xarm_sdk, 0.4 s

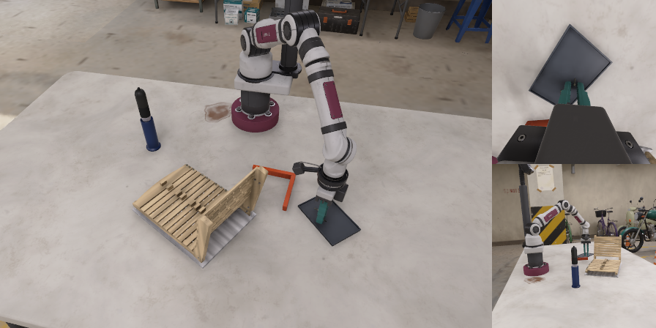R 407 262 17, -1 -1 -100, 96 -27 -1, 12. Camera 993 191 765, -69 -16 -70, -22 98 -1
arm.set_servo_cartesian([406.6, 261.7, 17.2, -179.6, 0.8, 74.6])
arm.set_gripper_position(124)

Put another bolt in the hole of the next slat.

arm.set_servo_cartesian([407.3, 259.5, 14.4, -179.6, 0.8, 75.6])
arm.set_gripper_position(115)
